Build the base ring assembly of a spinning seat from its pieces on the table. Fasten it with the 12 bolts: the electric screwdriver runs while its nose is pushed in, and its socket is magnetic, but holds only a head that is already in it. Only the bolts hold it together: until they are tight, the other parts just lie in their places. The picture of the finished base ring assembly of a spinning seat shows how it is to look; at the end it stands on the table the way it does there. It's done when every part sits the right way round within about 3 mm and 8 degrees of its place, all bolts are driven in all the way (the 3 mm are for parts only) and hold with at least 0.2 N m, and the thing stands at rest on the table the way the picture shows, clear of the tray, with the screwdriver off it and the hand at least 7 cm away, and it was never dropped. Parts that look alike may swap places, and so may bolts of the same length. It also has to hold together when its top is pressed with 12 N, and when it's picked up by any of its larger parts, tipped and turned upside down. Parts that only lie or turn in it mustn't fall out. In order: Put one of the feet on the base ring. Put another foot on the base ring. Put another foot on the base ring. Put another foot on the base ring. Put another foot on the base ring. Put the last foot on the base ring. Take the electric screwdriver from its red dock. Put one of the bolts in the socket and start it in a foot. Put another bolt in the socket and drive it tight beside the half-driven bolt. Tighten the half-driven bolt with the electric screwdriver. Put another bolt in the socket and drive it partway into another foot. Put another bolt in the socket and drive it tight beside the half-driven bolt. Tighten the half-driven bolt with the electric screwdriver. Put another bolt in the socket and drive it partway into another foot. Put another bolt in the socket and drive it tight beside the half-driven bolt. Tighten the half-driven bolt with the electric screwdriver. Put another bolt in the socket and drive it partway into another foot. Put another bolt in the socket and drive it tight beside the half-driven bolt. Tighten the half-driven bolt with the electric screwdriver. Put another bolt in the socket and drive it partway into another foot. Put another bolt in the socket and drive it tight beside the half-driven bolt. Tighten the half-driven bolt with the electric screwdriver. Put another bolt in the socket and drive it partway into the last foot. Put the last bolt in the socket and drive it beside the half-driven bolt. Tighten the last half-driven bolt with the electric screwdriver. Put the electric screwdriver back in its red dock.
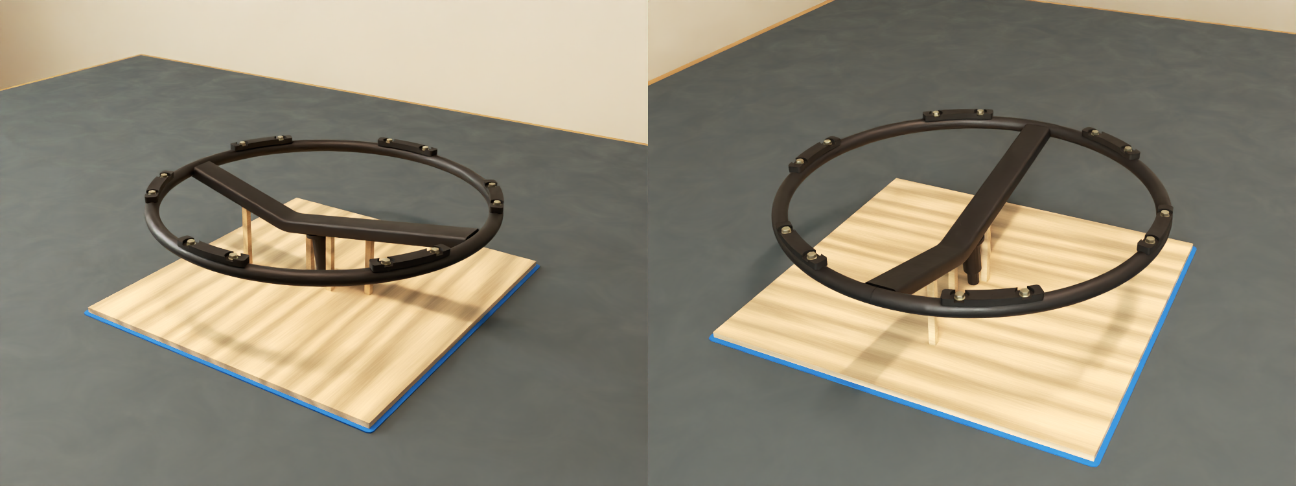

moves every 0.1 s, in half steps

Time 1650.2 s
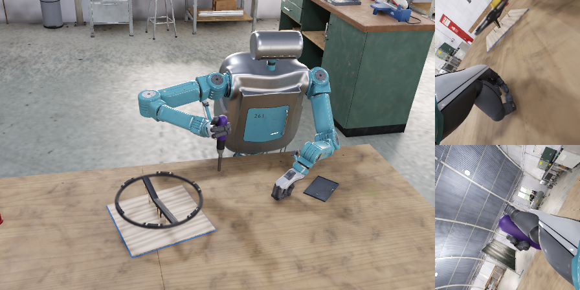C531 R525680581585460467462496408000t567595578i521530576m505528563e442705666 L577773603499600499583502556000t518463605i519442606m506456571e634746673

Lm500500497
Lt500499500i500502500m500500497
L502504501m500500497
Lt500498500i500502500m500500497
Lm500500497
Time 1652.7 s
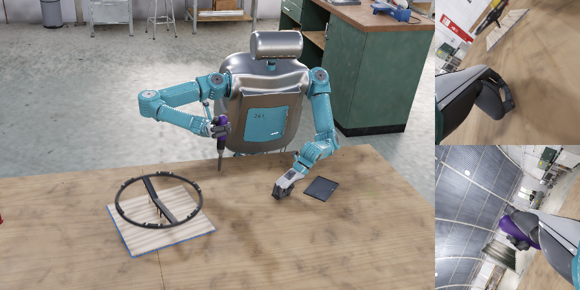C531 R526680581585460467462495408000t567595578i521530576m505528563e442705666 L577773603499600499583501556000t518459605i520446607m507455562e634746673

R531496510497488501500 L501476503
R551494519494478499500 L500466500498500499500t500497499
R569494528493472501500 L500466500496500495500
R585496537492466502500 L498466499489500492500
R594496544490462501500e532528458 L499466502484500487500
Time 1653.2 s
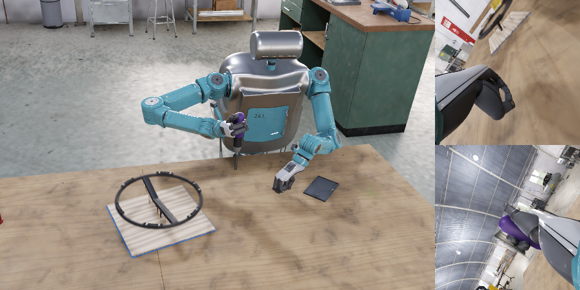C531 R543679589590458491485489402000t567595578i521530576m505528563e446710660 L577764603504600493583501556000t518459605i519446607m507455562e634744672

R595500547490462501500 L499472502478500481500i500503498
R594504549491462504500 L502476501474498477500
R593508550493464505500 L501478503473498474500
R593510550493466508500e551532460 L501480503473498474500
R596508550495468509500 L501482503472500476500
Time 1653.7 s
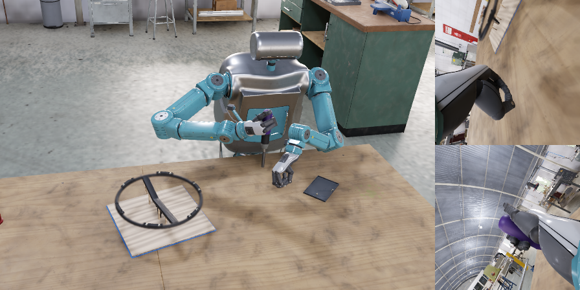C531 R568681604589462524518483403000t567595578i521530576m505528563e458719649 L578758602525592470582496557000t518459605i519446607m507455562e636743671

R599508549497474510500 L501482503474500477500
R602510544497480510500 L501484503474500477500
R601508536501484507500 L499482502472498476500
R601502523506494506500 L499482502473498474500
R594498508512506504500 L501482503473500474500
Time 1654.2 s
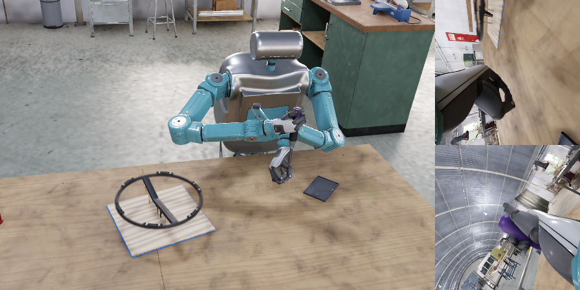C531 R595682614587465535532486407000t567595578i521530576m505528563e475717636 L579753602545574450580492560000t518459605i519446607m507455562e636741670

R575496493515514501500 L501484503472500476500
R552498485514516499500 L501484503472498476500
R526502485513516498500 L501482503472498476500
R507506490508512498500 L500482500473500474500
R497508496 L501484498473500474500
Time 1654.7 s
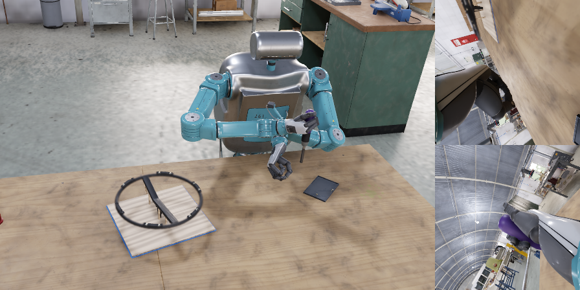C531 R604683611589460522521495402000t567595578i521530576m505528563e487709629 L580747602559547435577489563000t518459605i519446607m507455562e636740669

R495508502 L503484499472498476500
L503484499472498476500
R497500501 L503486499472498476500i501504498
L504486497473500474500
L504486497473500474500
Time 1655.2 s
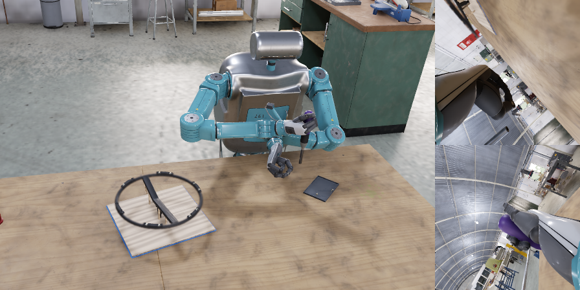C531 R603684612589460521521495402000t567595578i521530576m505528563e486710630 L581742601567514428574488566000t518459606i519447607m507455562e635738668

L504488497476498478500
R500498500 L503490499482498483500
L500492500488500489500
L502496501492500493500e502492496
hold
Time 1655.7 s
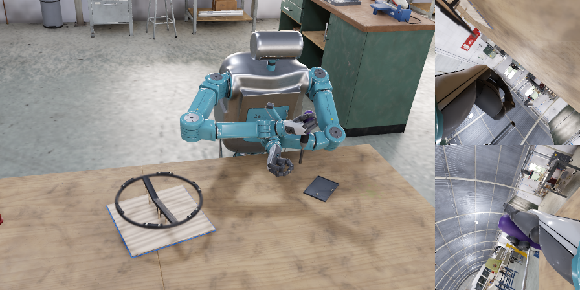C531 R603683612589460521521495402000t567595578i521530576m505528563e486710630 L582739601569497427572488568000t518459606i519447607m507455562e635737667

hold
L500500500
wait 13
R493498496
R478498490
R462500482
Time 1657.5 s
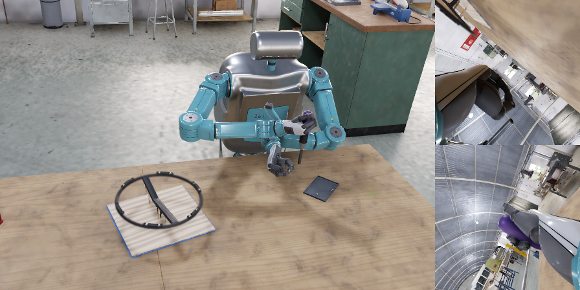C531 R601683610589460521521495402000t567595578i521530576m505528563e484710631 L582739601569497427572488568000t518459606i519447607m507455562e636737667

R453504474
R460512478
R475516487
R491516495
L500498500
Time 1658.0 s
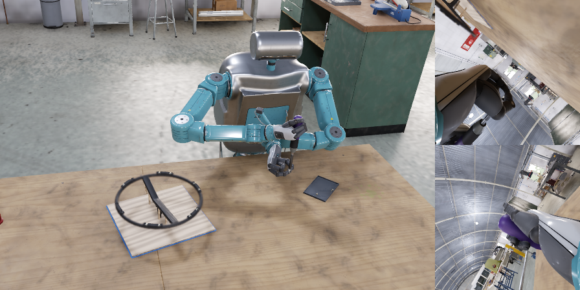C531 R593687606589460521521495402000t567595578i521530576m505528563e477714634 L582739601569497427572488568000t518459606i519447607m507455562e636737667

hold
hold
hold
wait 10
Lt501498499
R500500500
